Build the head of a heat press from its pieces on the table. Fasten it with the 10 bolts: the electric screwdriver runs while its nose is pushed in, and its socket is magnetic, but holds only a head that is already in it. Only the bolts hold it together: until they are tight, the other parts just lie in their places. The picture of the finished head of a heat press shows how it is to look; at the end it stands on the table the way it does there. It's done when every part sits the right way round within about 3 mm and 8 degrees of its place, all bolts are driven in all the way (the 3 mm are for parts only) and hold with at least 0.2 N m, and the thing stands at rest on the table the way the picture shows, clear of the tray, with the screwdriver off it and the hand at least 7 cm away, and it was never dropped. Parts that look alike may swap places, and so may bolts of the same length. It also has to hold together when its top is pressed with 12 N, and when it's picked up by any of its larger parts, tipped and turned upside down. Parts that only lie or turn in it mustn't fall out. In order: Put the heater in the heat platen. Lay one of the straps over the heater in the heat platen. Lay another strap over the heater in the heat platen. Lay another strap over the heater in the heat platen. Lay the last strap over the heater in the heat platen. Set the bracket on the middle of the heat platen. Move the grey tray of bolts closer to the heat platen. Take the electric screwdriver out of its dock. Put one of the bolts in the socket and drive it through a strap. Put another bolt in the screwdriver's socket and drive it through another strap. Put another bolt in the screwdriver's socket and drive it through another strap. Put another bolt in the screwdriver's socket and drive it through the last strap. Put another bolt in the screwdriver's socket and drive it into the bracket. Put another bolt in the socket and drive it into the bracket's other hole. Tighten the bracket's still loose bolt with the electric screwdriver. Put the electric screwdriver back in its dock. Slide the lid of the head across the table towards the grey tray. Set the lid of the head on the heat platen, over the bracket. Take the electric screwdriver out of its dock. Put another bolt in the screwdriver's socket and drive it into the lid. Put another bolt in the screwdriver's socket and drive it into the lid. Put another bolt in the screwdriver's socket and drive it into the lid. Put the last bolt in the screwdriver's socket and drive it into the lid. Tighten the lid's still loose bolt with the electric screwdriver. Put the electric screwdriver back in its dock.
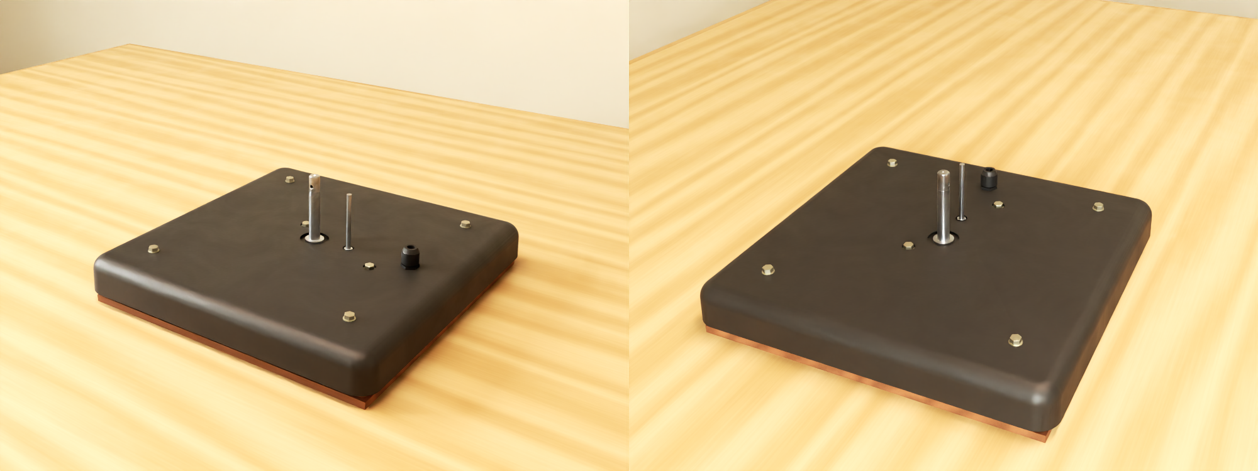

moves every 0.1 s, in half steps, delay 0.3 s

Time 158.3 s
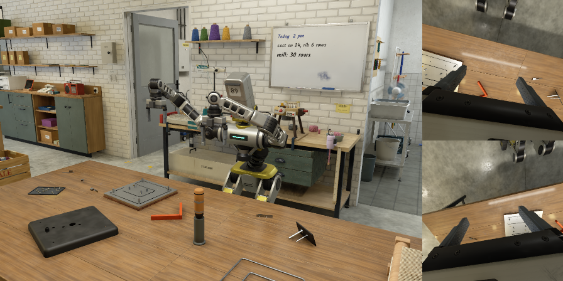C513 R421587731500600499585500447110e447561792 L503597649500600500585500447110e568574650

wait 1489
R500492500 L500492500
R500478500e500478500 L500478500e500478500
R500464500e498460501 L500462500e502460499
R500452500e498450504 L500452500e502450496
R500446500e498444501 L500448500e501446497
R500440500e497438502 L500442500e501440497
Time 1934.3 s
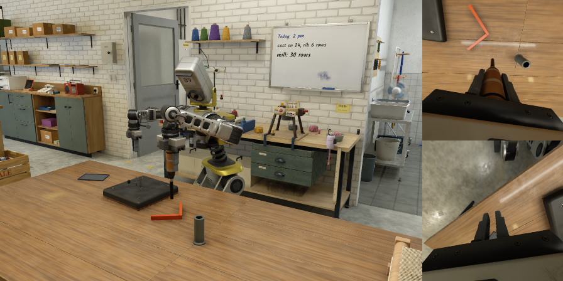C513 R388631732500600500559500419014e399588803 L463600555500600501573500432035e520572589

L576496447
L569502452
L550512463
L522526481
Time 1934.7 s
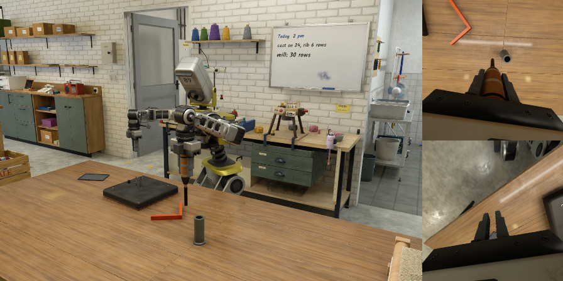C513 R388631732500600500559500419014e399588803 L478600540500600501574501432035e523572590

L503526496
L498512501
hold
hold
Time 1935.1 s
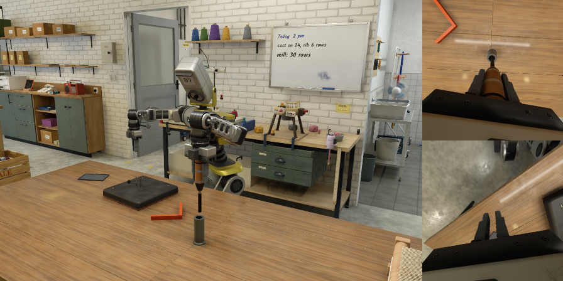C513 R388631732500600500559500419014e399588803 L489603532500600501574501433035e524573590

hold
hold
hold
hold
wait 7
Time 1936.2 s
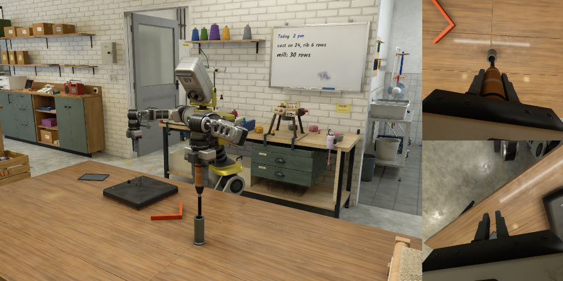C513 R388631732500600500559500419014e399588802 L489606532500600501574500433035e525574590

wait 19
L498504501
L498518501
L498532501
L498544501
L500550500
L500552500
L500550500
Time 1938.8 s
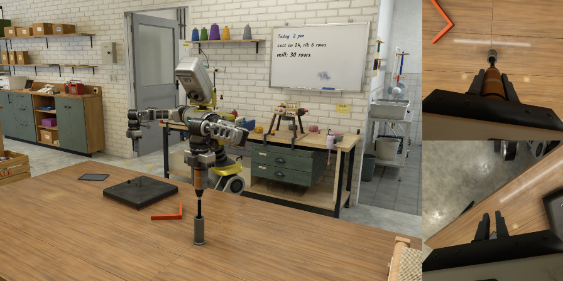C513 R388631732500600500559500419014e399588802 L489610532500600501574500433035e526575590

L501550502
L501544502
L500532500
L498522501
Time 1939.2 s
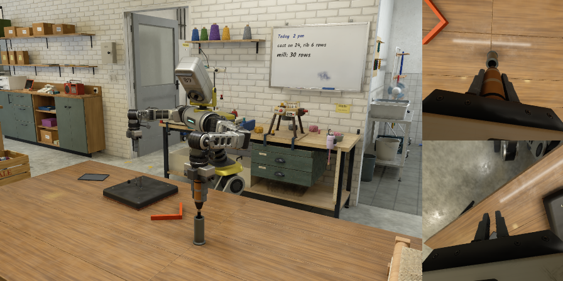C513 R388631732500600500559500419014e399588802 L489622532500600501574500433035e529578591

L499518503
L501514502500500500519
hold
hold
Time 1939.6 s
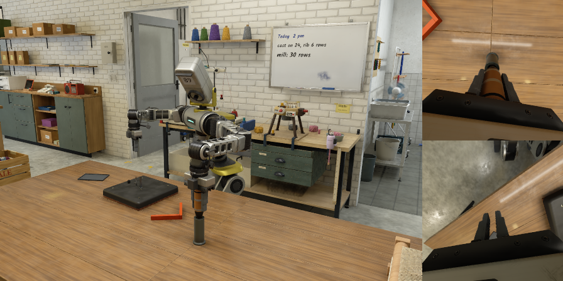C513 R388631732500600500559500419014e399588802 L489630532500600501574500433035e530579591

hold
hold
hold
hold
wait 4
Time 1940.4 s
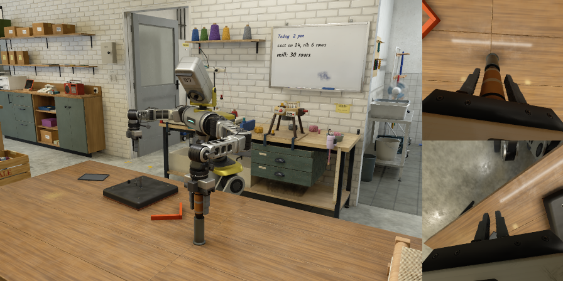C513 R388631732500600500559500419014e399588802 L489632532500600501574500433054e530579591

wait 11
L500496500
L500480500
L500458500500500500505
L500434500
L500418500
L501414502
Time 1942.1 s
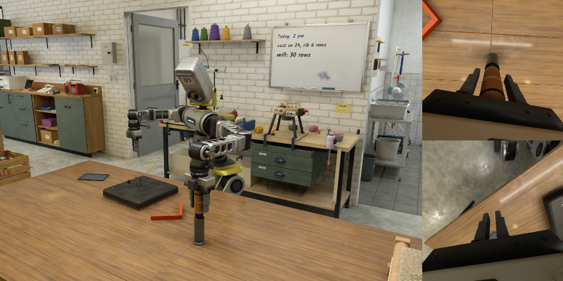C513 R388631732500600500559500419014e399588802 L489629532500600501574500433056e530579591

L501420502
L500440500
L500462500500500500503
L500482500
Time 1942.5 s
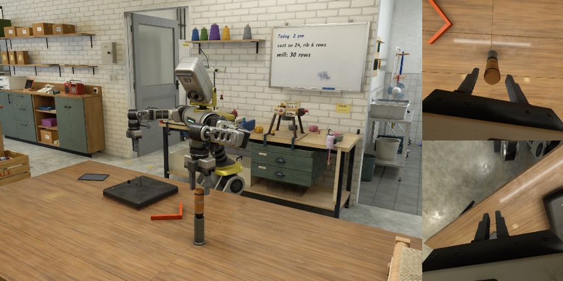C513 R388631732500600500559500419014e399588802 L489611533500600501574501433059e528576590

L500496500500500500496
hold
hold
hold
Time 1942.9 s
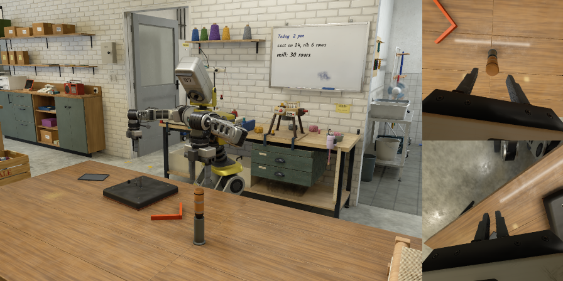C513 R388631732500600500559500419014e399588802 L489604533500600501574501433061e525574590

hold
hold
hold
hold
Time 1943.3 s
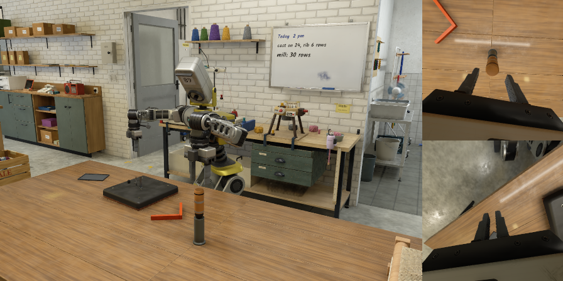C513 R388631732500600500559500419014e399588802 L489604533500600501574501433058e525574590

hold
hold
hold
hold
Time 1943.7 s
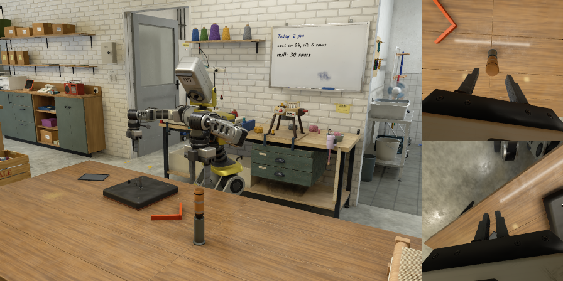C513 R388631732500600500559500419014e399588802 L489604533500600501574501433058e525574590

done
